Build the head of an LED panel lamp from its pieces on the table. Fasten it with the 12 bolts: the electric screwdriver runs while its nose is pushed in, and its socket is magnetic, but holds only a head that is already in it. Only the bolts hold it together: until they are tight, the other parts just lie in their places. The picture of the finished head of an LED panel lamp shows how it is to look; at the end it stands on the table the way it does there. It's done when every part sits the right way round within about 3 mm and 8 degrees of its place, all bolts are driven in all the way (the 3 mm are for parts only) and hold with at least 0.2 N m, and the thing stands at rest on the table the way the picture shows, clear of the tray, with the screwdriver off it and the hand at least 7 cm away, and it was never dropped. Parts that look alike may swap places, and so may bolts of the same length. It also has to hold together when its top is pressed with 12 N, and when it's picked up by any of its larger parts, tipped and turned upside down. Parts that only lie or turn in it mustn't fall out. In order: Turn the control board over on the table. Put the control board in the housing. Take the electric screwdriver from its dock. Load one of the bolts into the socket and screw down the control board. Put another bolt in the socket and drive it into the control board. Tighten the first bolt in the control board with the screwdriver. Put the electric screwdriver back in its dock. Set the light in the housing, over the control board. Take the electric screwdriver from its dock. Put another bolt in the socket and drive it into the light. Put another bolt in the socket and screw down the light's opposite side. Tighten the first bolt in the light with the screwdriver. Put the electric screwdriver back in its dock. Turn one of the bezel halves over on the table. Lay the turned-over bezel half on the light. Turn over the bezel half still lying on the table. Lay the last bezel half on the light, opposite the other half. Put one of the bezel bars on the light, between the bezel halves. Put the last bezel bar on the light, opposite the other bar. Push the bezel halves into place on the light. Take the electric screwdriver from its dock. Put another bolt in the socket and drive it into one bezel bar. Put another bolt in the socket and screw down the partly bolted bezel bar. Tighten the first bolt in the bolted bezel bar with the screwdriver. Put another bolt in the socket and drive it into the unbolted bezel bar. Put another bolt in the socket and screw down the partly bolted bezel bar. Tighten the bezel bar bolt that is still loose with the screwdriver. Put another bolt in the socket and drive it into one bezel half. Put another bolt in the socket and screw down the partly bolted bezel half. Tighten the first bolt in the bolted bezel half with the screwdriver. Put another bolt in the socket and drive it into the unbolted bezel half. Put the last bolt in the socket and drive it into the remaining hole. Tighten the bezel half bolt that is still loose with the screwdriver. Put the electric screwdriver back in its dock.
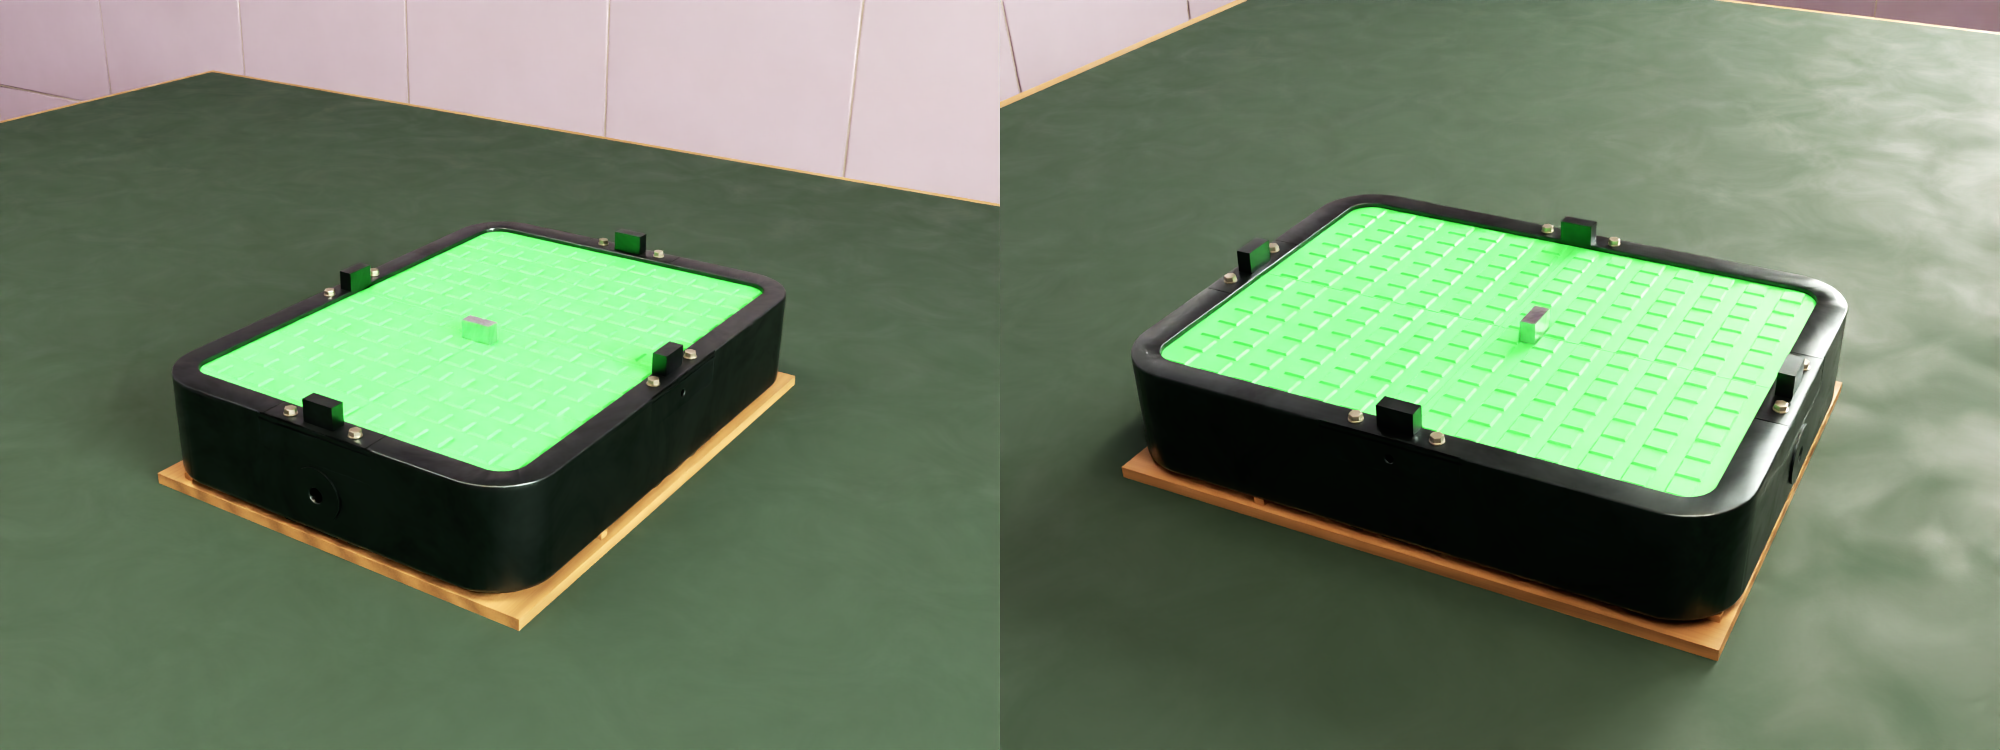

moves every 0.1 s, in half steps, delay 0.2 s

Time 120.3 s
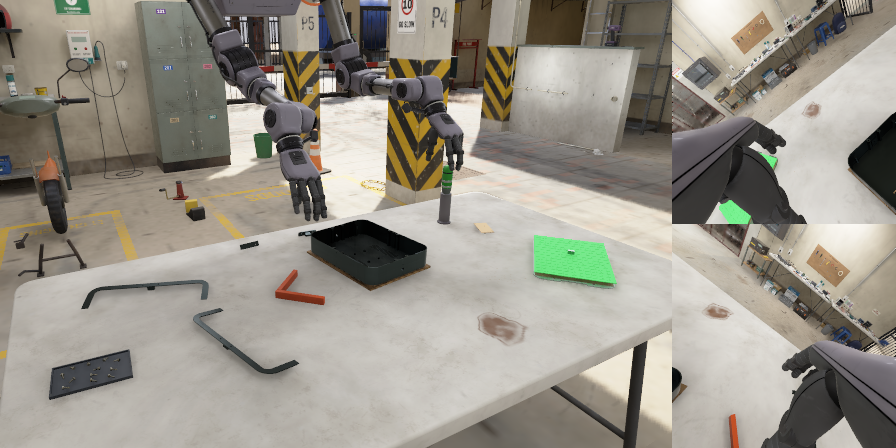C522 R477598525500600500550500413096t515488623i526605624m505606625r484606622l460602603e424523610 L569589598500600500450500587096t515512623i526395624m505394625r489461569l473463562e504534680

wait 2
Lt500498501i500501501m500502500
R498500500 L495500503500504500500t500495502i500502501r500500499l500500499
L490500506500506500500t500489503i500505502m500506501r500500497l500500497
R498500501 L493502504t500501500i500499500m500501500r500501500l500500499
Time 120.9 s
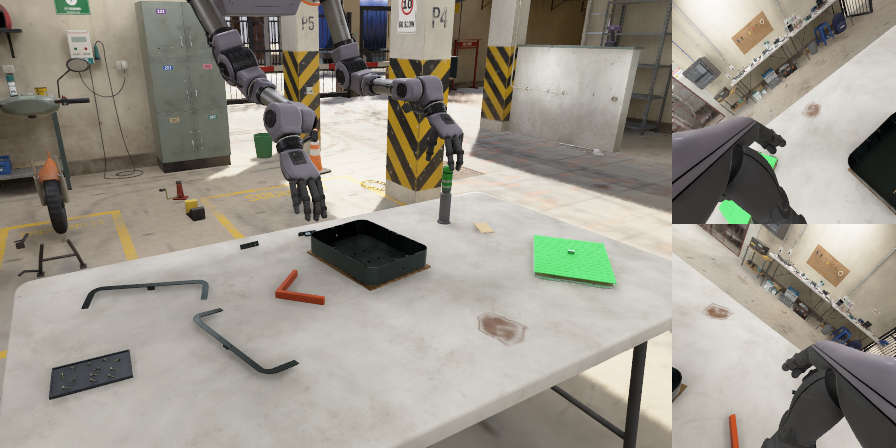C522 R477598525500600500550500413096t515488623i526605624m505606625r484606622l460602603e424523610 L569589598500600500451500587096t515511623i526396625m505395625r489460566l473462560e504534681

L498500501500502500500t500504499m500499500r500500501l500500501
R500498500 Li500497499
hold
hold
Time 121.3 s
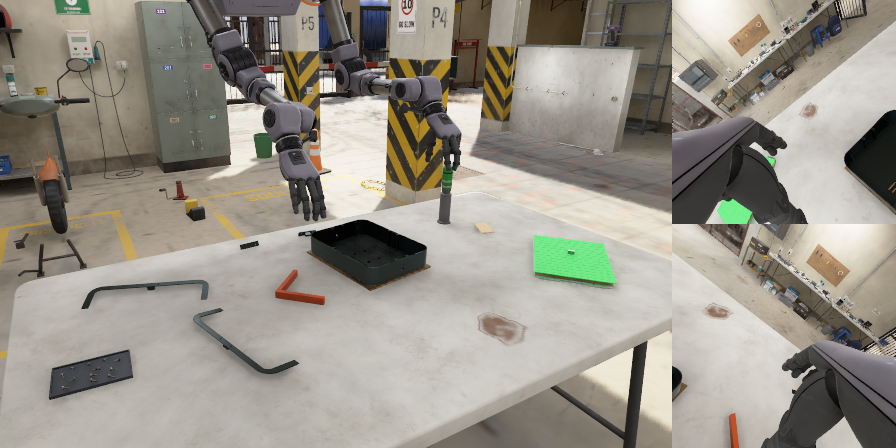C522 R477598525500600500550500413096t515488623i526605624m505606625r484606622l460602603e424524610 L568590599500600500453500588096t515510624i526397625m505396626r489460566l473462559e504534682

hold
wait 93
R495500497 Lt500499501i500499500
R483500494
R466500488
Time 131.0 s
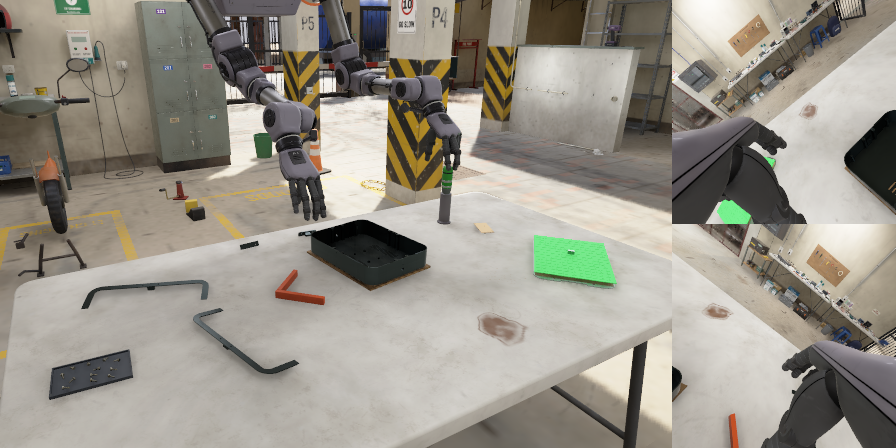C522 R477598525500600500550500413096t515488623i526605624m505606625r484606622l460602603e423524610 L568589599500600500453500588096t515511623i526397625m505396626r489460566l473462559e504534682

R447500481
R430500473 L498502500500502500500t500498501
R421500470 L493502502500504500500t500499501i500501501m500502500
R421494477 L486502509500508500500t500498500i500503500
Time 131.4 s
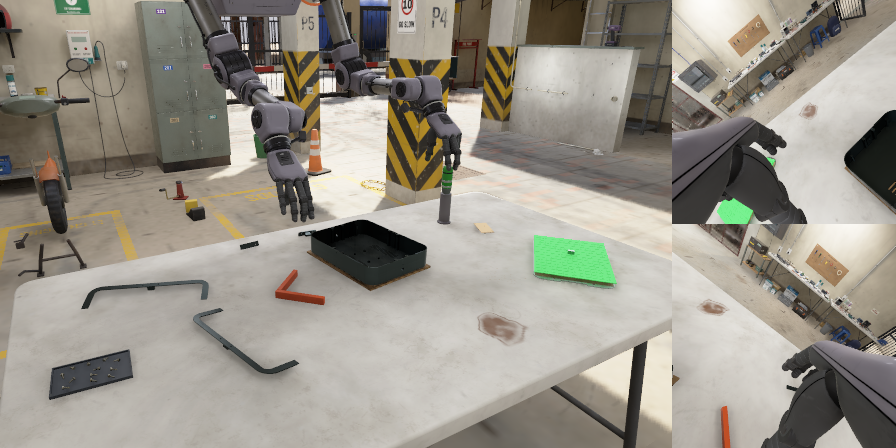C522 R466598521500600500550500413096t515488623i526605624m505606625r484606622l460602603e417527610 L568590599500600500454500589096t515509624i526397625m505396626r489460566l473462559e504534682

R429484489 L474502514502516499500t500497501i500502501m500501500
R441476506498498500500 L462506520502524499500t500486502i500505501m500506500r500500498l500500498
R452468519 L453508524502530500500t500473503i499511502m500513501r500500497
R458466531499498498500 L448508528502534500500t501473501i499512502m500513500r500500497l500500497
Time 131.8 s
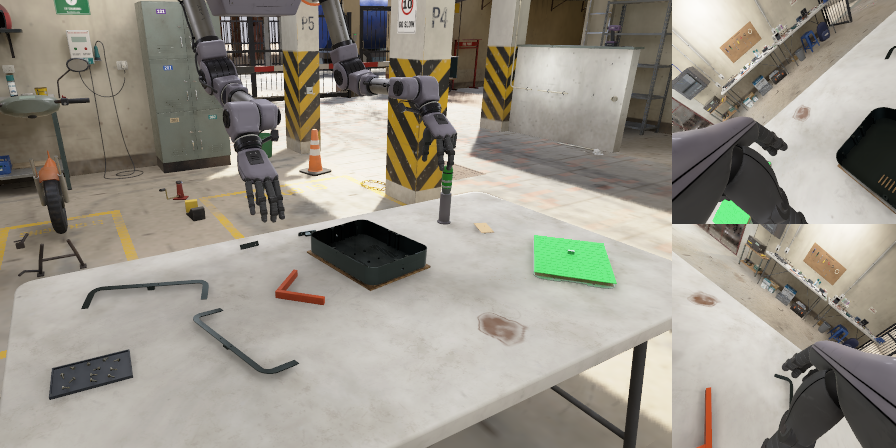C522 R451595519501600499550499413096t515488623i526605624m505606625r484606622l460602603e407531612 L562590602501600501464500593088t515503625i525401627m505399626r489460566l473462559e502535686

R461462534 L443506529502538500500t501471497i499515500m500515499r500500497
R459464533498498500500 L441508529502538500500t501487497i500508499m500507499r500500497l500500498
R461460532498498500500 L443508531502536500500t499512498i500502498m500507500r500500504l500500503
R463460532 L443508531502536500500t499519500i500499498m500502500
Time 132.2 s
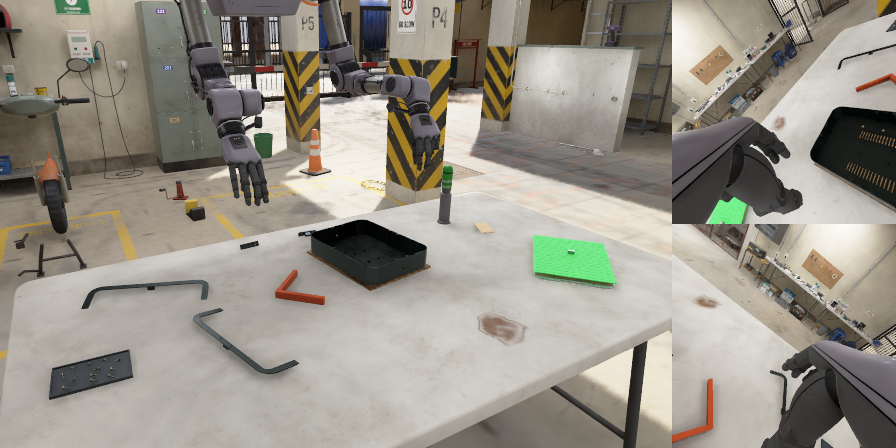C522 R442587525502600497551497414096t515488623i526605624m505606625r484606622l460602603e399535622 L551592608502600502490498599036t516469625i524419628m505417625r489460561l473462556e499536694

R466462531500496500500 L443508529502538500500t499518500i500496498m500497500r500500504
R466462531499496498500 L441508529502538500500t500506500i500499499m500499500
R468464529499496498500 L439510530501538502500t500505500i500497500m500496500
R470466530500496500500 L441510531503538503500t500502500i500499500m500499500
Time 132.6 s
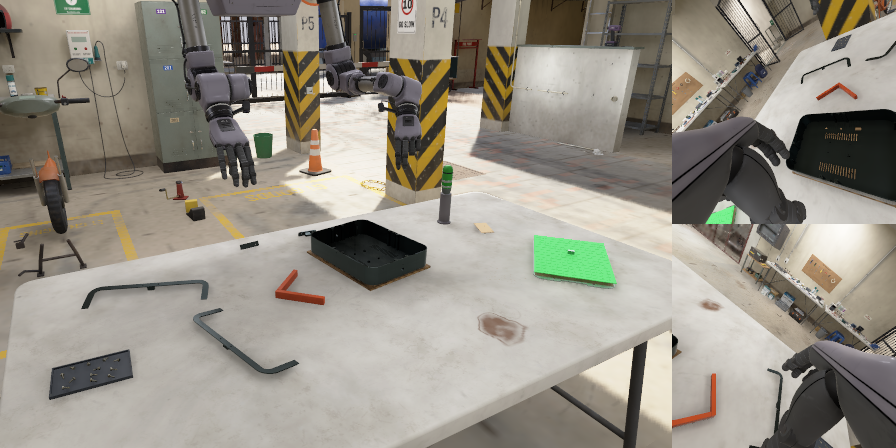C522 R435578532503600496553495415096t515488623i526605624m505606625r484606622l460602603e391537629 L538593615503600503517497598058t515489625i524416625m505416625r489460566l473462559e494536700

R473466526500496500500 L441508531504538501500t500505500i500496500m500495500
R473468524498496500500 L441506531502536500500t500503500i500498500m500498500
R475470527499496498500 L441506531502536500500t500503500i500497500m500497500
R476472529500494498500 L443506531502538500500t500500499i500501500m500501500
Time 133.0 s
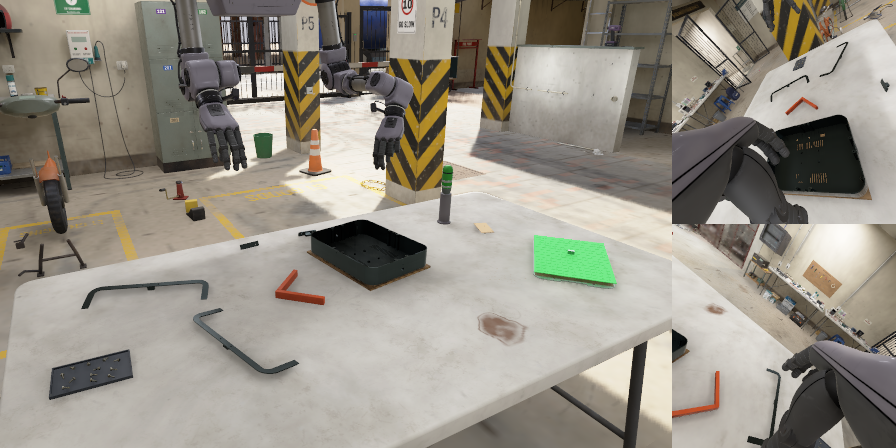C522 R429571538504600495555494417096t515488623i526605624m505606625r484606622l460602603e385538635 L526595622504600503544495590065t515493625i524413625m505413625r489460566l473462559e489537704

R477470527500494500500 L441504529502538500500i500501500m500501500
R477470527500494500500 L441504529504538501500t500498500i500503500m500503500
R479472528500494498500 L441508531504536501500t500497500i500501500m500502500
R479472526499494498500 L443508531502536500500t500488500i500505500m500505499r500500498l500500499
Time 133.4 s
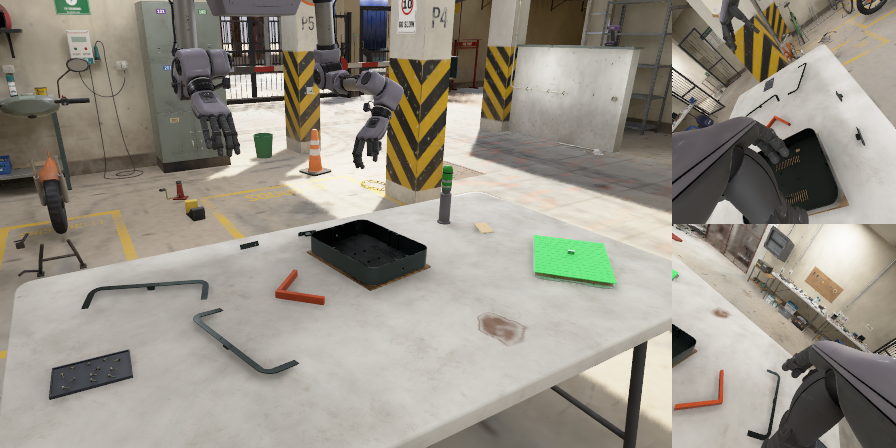C522 R424565544505600494559493419096t515488623i526605624m505606625r484606622l460602603e378538639 L513596629505600503567494574064t515493624i524414625m505414625r489460566l473462559e482537706

R480472524498494500500 L443508531502538500500t501479498i499510499m500510498r500500497l500500497
R482472522500494500500 L446508528504536499500t501476496i499513499m500512498r500500497
R484470523500494500500 L446506526504534499500t500508500i500497500m500497501r500500502l500500502
R487478519500496500500 L460504521502524500500t499517502l500500503
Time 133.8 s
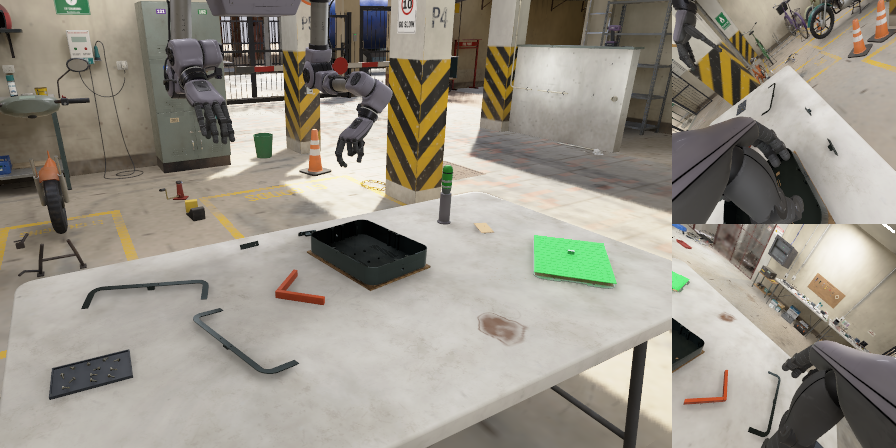C522 R420559550506600493562491422096t515488623i526605624m505606625r484606622l460602603e371537642 L501598635507600503584492553034t516473623i523424625m505424624r489460563l473462557e472536705

L481502510500512500500
hold
L500500498
hold
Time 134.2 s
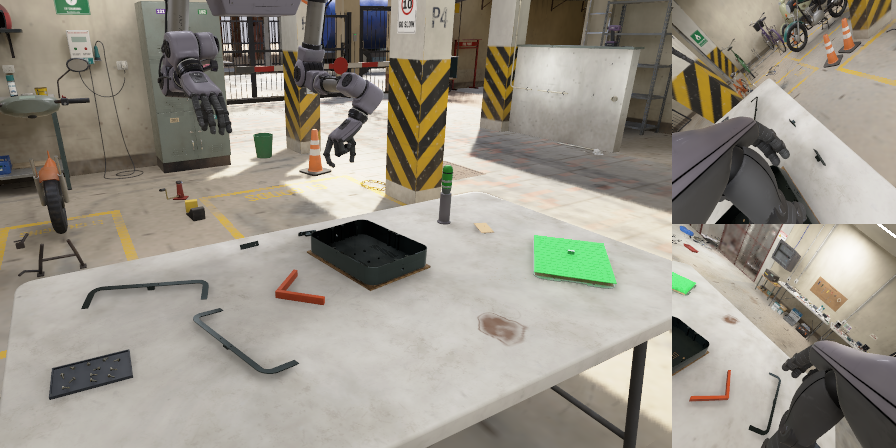C522 R418556552506600493564491423096t515488623i526605624m505606625r484606622l460602603e368536643 L496598638508600503590492543057t515489625i524417625m505417625r489460566l473462560e466536704

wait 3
B501504499
B502511496
B504519494
B505527491
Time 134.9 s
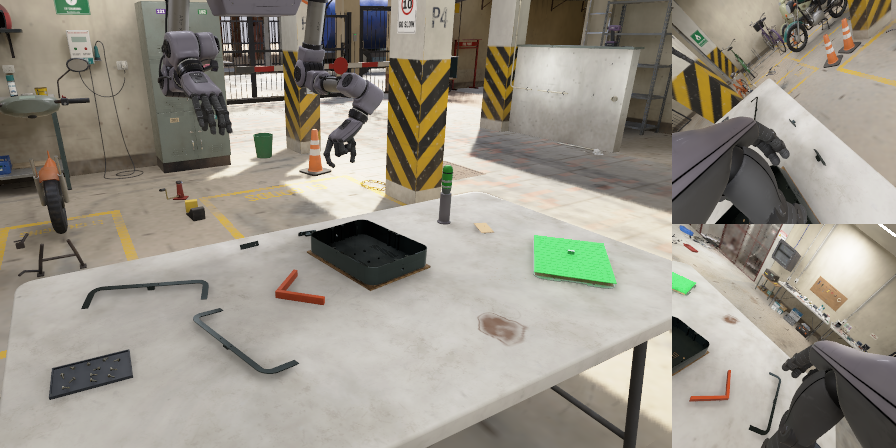C522 R419556553506600493563491423096t515488623i526605624m505606625r484606622l460602603e369536643 L497598638507600503590492543058t515490625i524417625m505417625r489460566l473462560e468536705

B507535489
B508542486
B510547484
B511552483
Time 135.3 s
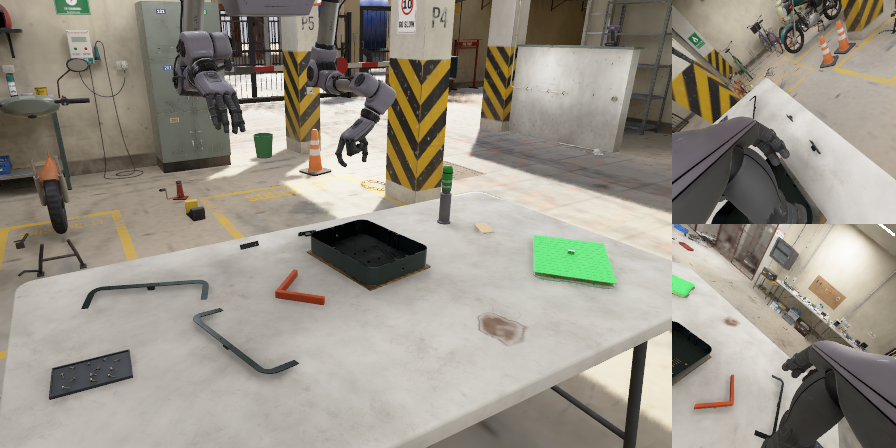C522 R429556558506600493561491421096t515488623i526605624m505606625r484606622l460602603e382536650 L510598640508600503591492540058t515490625i524417625m505417625r489460566l473462560e483536708

B512558481
B513564479
B514567478
B515569477
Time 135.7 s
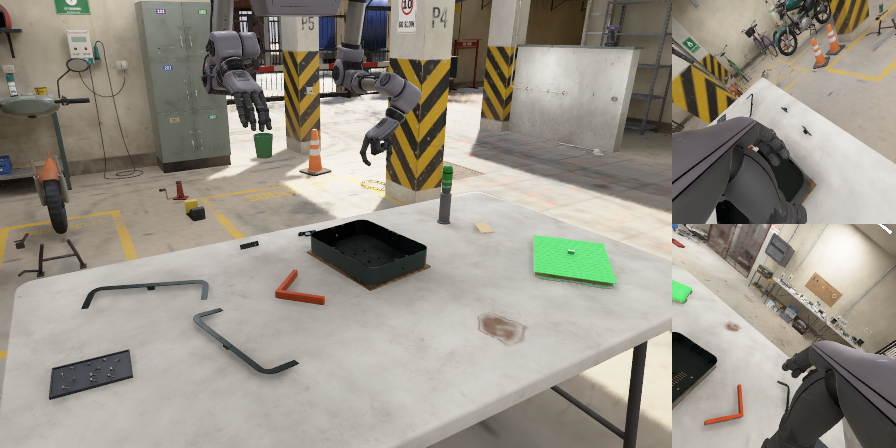C522 R446556565505600493556491418096t515488623i526605624m505606625r484606622l460602603e405536660 L532598643508600503593492535058t515490625i524417625m505417625r489460566l473462560e509536712

B515570476
B515570477
B515571477
B514569477
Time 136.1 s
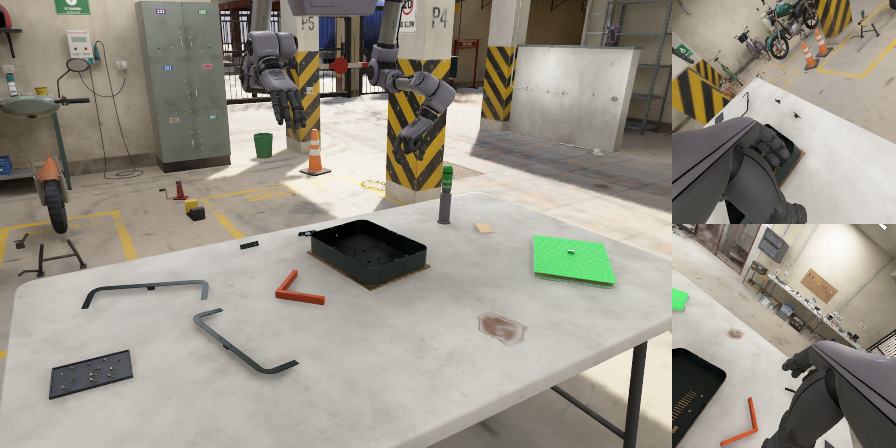C522 R468556573505600493550491414096t515488623i526605624m505606625r484606622l460602603e433536670 L559598645508600502596492528058t515490625i524417625m505417625r489460566l473462560e541536715

B514568477
B514564479
B513561480
B512556481
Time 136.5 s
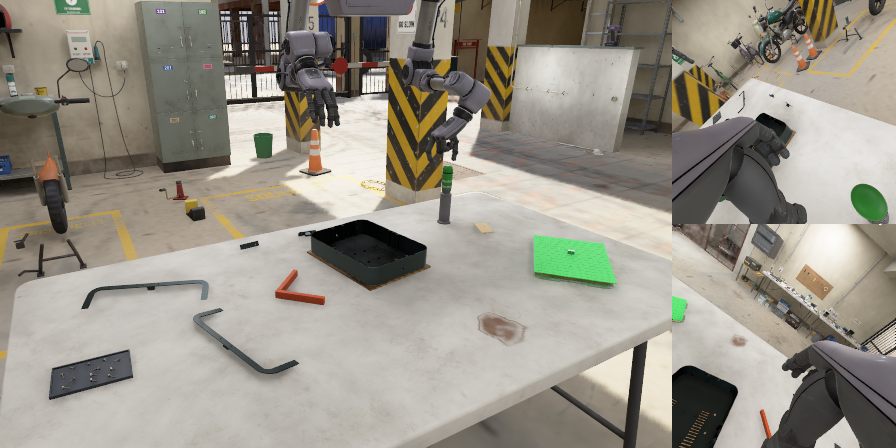C522 R490556579504600492544491411096t515488623i526605624m505606625r484606622l460602603e462536679 L586598645508600502597492522058t515490625i524417625m505417625r489460566l473462560e572536716

B510551483
B509545485
B508539487
B506532490
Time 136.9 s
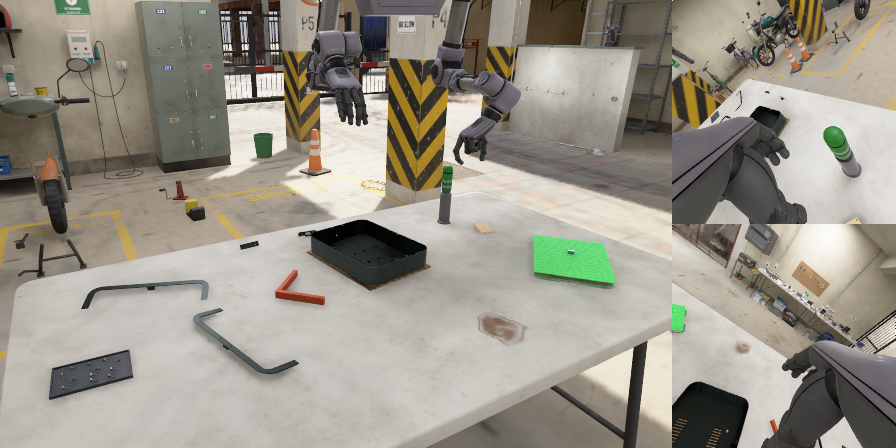C522 R507556583504600492540491409096t515488623i526605624m505606625r484606622l460602603e484536684 L606598644508600501598492517058t515490625i524417625m505417625r489460566l473462560e596536716

B505525492
B503517494
B502509497
hold
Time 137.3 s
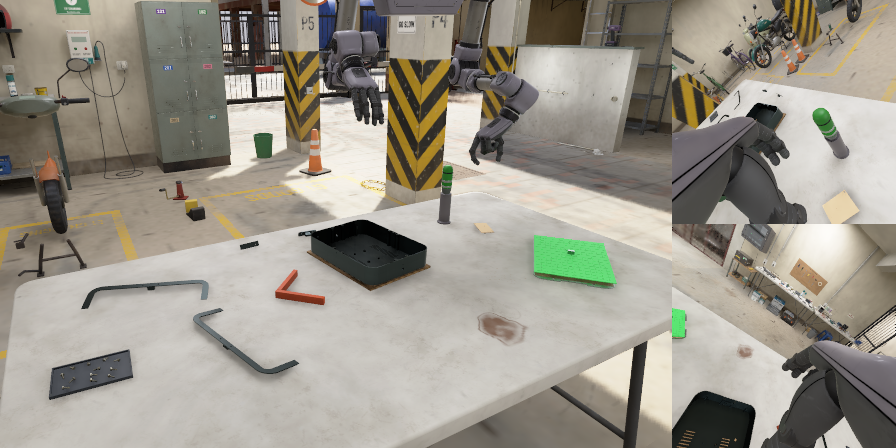C522 R516556584503600492537491408096t515488623i526605624m505606625r484606622l460602603e495536686 L616598642508600501599492514058t515490625i524417625m505417625r489460566l473462560e608536715

hold
hold
hold
hold
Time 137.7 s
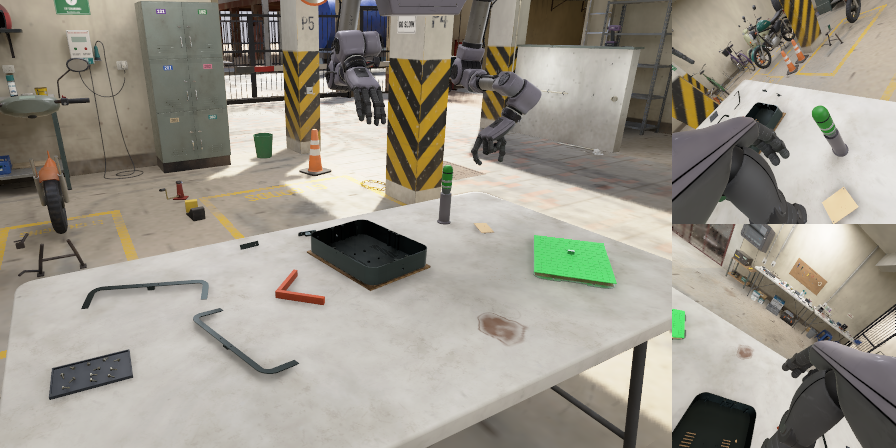C522 R516556585503600492537491408096t515488623i526605624m505606625r484606622l460602603e496536686 L616598642508600501599492514058t515490625i524417625m505417625r489460566l473462560e608536715

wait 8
R500506500 L500506500
R500516500e500516500 L500516500e500516500
R500526500e500530498 L500526500e500530500
R500534500e500540498 L500534500e500540500
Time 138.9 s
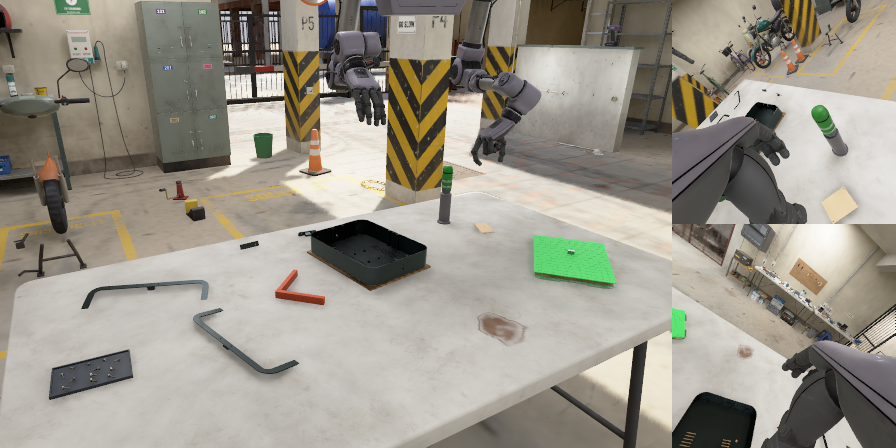C522 R516558584503600492537491408096t515488623i526605624m505606625r484606622l460602603e496537686 L617600642508600501599492514058t515490625i524417625m505417625r489460566l473462560e609537715

R500542500e500546500 L500544500e500546500
R500554500e500554500 L500554500e500554500
R500560500e500562500 L500560500e500562500
R500566500e499572498 L500564500e500572502
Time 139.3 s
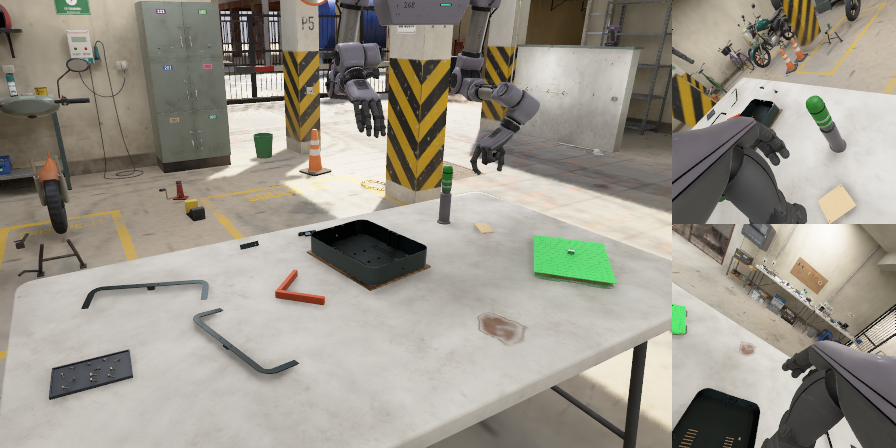C522 R516567584503600492537492408096t515488623i526605624m505606625r484606622l460602603e496547686 L617610642508600501599492514058t515490625i524417625m505417625r489460566l473462560e609546715

R500570502e499584498 L500570500e500584502
R500574502e497596495 L500574500e497596503
R500572500e496608491 L500572500e497606505
R500574502e495620488 L500572500e494616509
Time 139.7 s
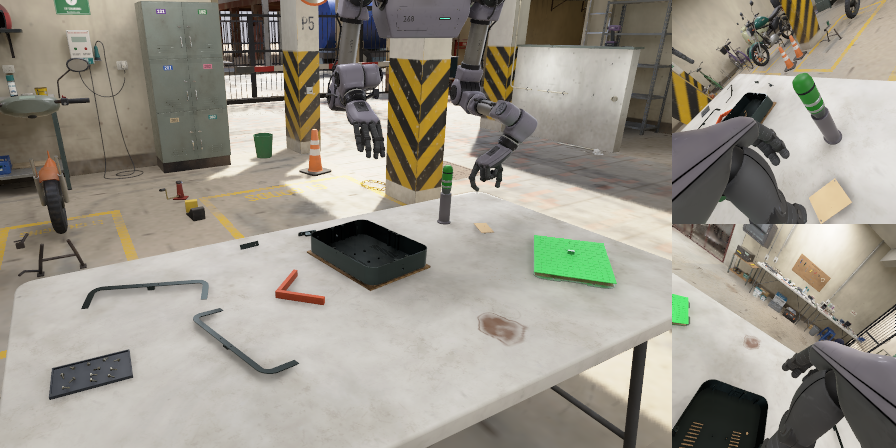C522 R516582584503600493537492408096t515488623i526605624m505606625r484606622l460602603e496556687 L617624642508600501599492514058t515490625i524417625m505417625r489460566l473462560e609556714

R500572502e495630488 L500570500e493626511
R500566502e493636486 L500564500e491632512
R500560502e492642484 L500560500e490636514
R499554504e490642483 L500552500e490636516
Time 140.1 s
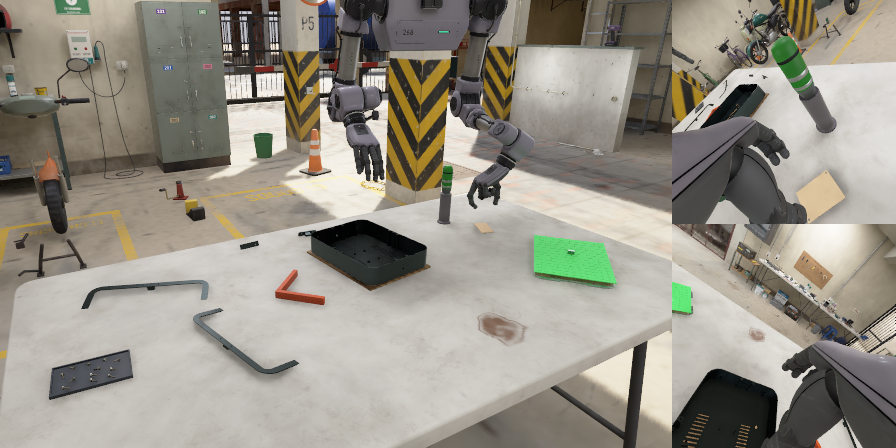C522 R516597584503600493537493408096t515488623i526605624m505606625r484606622l460602603e497566688 L616640642508600501599492514058t515490625i524417625m505417625r489460566l473462560e610567713

R499546504e490638483 L500546502e489634518
R500536502e490632481 L500536502e489626518
R500524502e490620481 L500526500e490614516
R500514502e492602482 L500514498e490596514
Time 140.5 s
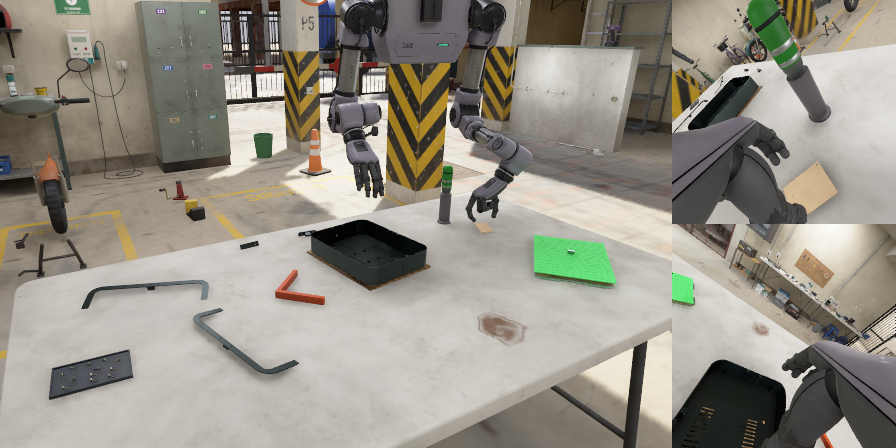C522 R516607584503600493537493408096t515488623i526605624m505606625r484606622l460602603e497576688 L616649643508600501599492514058t515490625i524417625m505417625r489460566l473462560e610577713

Re492582484 Le491578512
Re493562486 L500500500e494558509
Re494540490 Le497538505
hold
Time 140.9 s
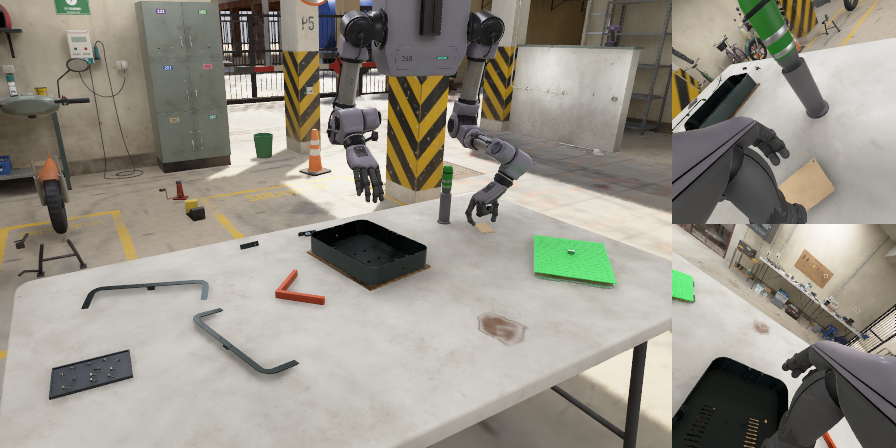C522 R516609584503600492537492408096t515488623i526605624m505606625r484606622l460602603e496586686 L616651642508600501599492514058t515490625i524417625m505417625r489460566l473462560e609586715

hold
hold
hold
hold
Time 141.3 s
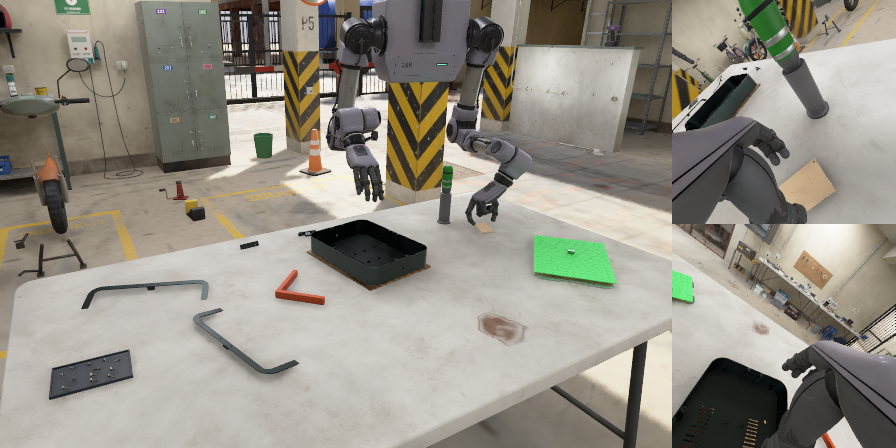C522 R516608584503600492537491408096t515488623i526605624m505606625r484606622l460602603e496589686 L616651642508600501599492514058t515490625i524417625m505417625r489460566l473462560e608589715

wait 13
L501504502
L502508507
L506516510500498500500
L507522512
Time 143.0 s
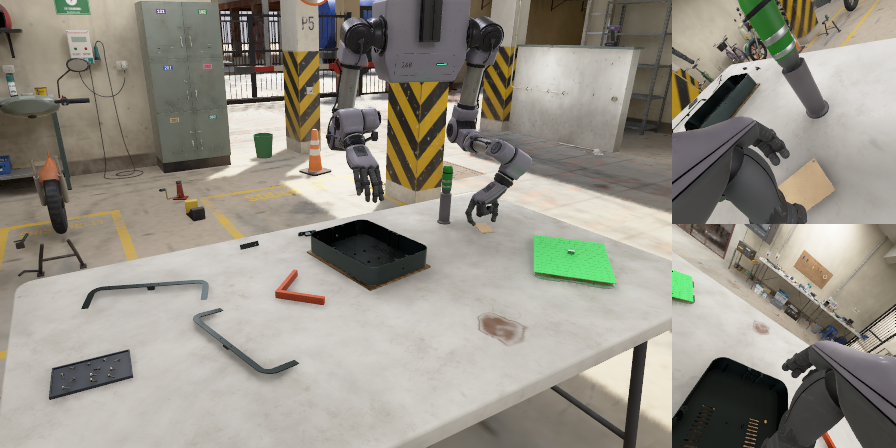C522 R516609584503600492537491408096t515488623i526605624m505606625r484606622l460602603e496589686 L617652643508600501599492514058t515490625i524417625m505417625r489460566l473462560e609589715

L506522510500498500500
L502518507
L500514502
L500508500
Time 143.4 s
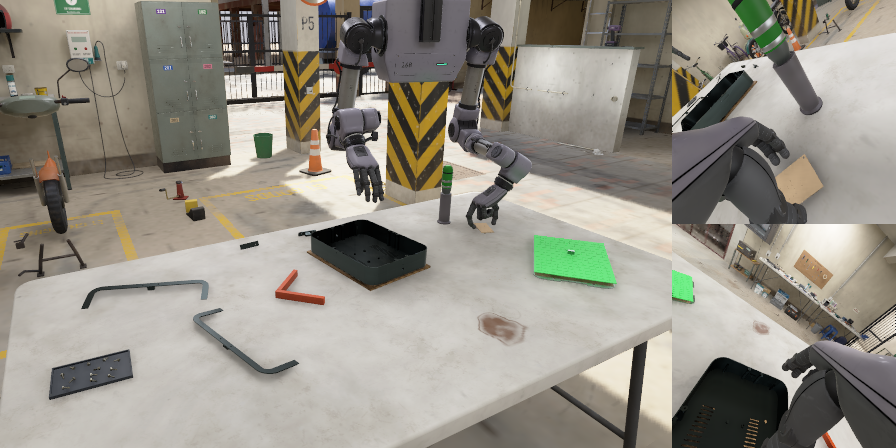C522 R516609585503600492537491408096t515488623i526605624m505606625r484606622l460602603e496589686 L618656645508600501598492515058t515490625i524417625m505417625r489460566l473462560e611588717

L500504498
hold
hold
hold
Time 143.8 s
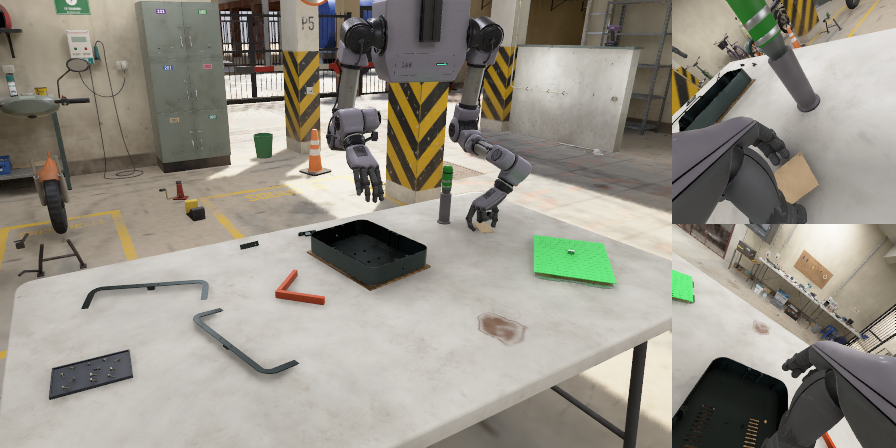C522 R516609584503600492537491408096t515488623i526605624m505606625r484606622l460602603e496589686 L618657645508600501598492515058t515490625i524417625m505417625r489460566l473462560e611588717

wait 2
Lt500499500i500501500
Lt500496500i500504500m500504500
Lt500495500i500505500m500505500
Lt500495500i500505500m500505500
Lt500496500i500505500m500505500
Lt500496500m500504500
Li500501500m500501500
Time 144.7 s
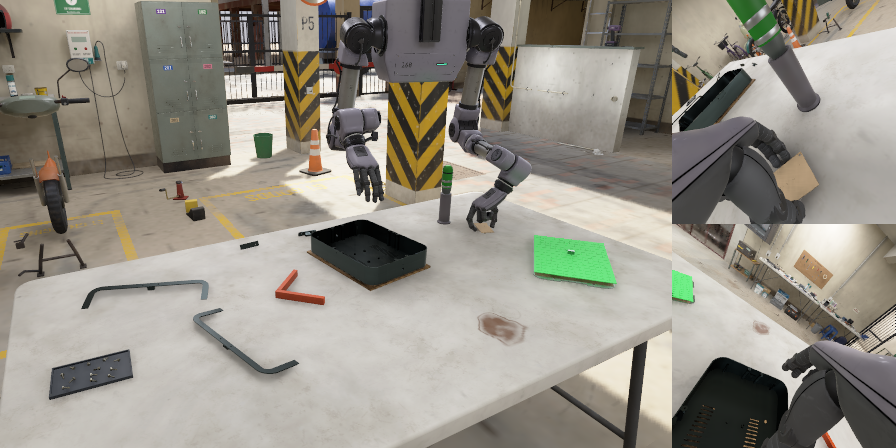C522 R516609584503600492537491408096t515488623i526605624m505606625r484606622l460602603e496589686 L618657645508600501598492515047t515485625i523422625m505422625r489460566l473462560e611588717

Lt501492499i500503500m500503499r500500498l500500498
Lt501488498i500506499m500505499r500500497
Lt501490498r500500497l500500497
Lt500492498i500506499m500506499r500500497
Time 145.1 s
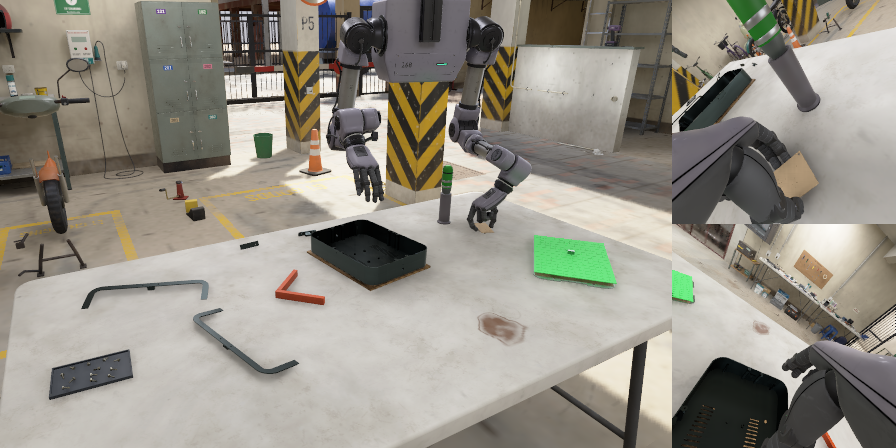C522 R516609584503600492537491408096t515488623i526605624m505606625r484606622l460602603e496589686 L618657645508600501598492515038t515479624i523426625m505426625r489460565l473462559e611588717

Lt500495499m500505499r500500497l500500498
Lt500496500i500504500r500500497l500500498
Lt500496500i500503500m500503500r500500497l500500498
Li500503500m500503500r500499497l500500498
